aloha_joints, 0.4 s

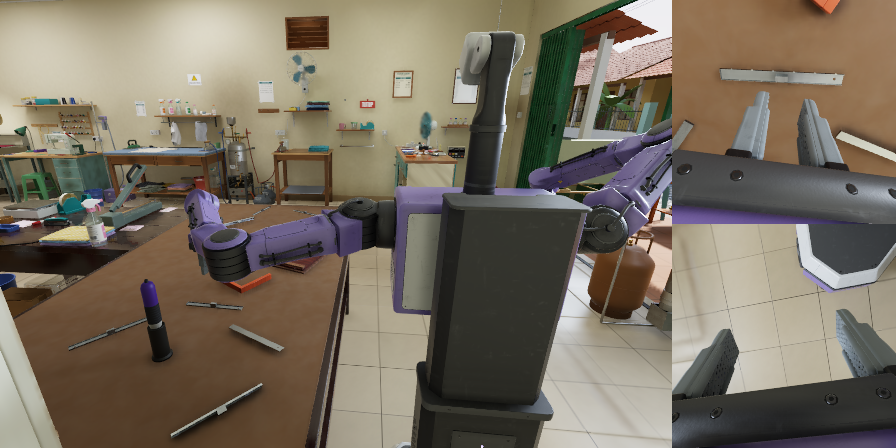R joints 155 46 12 112 -14 -100 55, 372 -330 176, -43 0 -90, 0 100 0, 94. L joints 103 123 84 92 44 117 -81, 211 701 123, -1 0 -100, -18 -98 0, 30. Torso joints 683. Base. Camera -640 223 581, 94 10 -33, 11 -99 0
[1.789, 2.144, 1.469, 1.605, 0.771, 2.038, -1.406, 0.32, 2.706, 0.794, 0.218, 1.955, -0.237, -1.747, 0.968, 1.00, 0.683, 0.000, 0.000, 0.000]

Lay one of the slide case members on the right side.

[1.737, 2.188, 1.407, 1.683, 0.861, 1.890, -1.895, 0.32, 2.705, 0.794, 0.218, 1.955, -0.237, -1.747, 0.968, 1.00, 0.683, 0.000, 0.000, 0.000]
